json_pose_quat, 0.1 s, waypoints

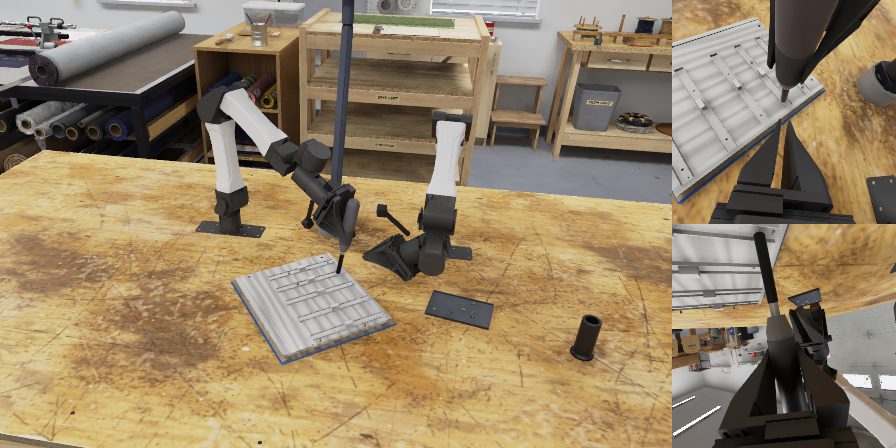R 262 75 136, 41 78 -47, -88 47 0, 31. L 262 126 89, -13 -75 -64, -99 17 0, 9. Camera 1373 222 798, -86 -14 -49, -17 99 2
{"right": {"position": [0.262, 0.075, 0.136], "rotation": [0.440, -0.440, 0.736, 0.266], "gripper": 0.031}, "left": {"position": [0.262, 0.126, 0.089], "rotation": [0.324, 0.585, -0.693, 0.272], "gripper": 0.009}}

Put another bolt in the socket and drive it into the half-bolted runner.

{"right": {"position": [0.250, 0.054, 0.139], "rotation": [0.507, -0.413, 0.692, 0.306], "gripper": 0.027}, "left": {"position": [0.262, 0.126, 0.090], "rotation": [0.324, 0.584, -0.692, 0.272]}}
